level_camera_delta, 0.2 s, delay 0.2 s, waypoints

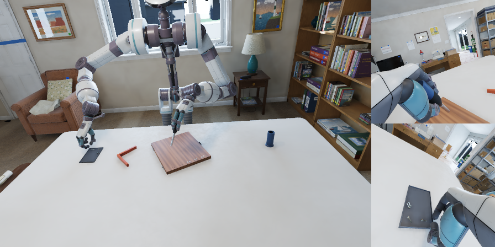R -700 733 1102, 0 100 0, -44 0 -90, 0, tips 24 43 133, 27 73 136, 9 54 93. L -101 580 1005, -34 87 -35, 6 39 92, 20, tips 21 -37 153, 35 -80 154, 9 -75 154. Base. Camera 760, -4 49 87, 100 9 0

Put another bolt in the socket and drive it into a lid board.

R504502498t500500500i500500500m500500500 L501498500501501500484t504470489i495522492m499508497 B500500500
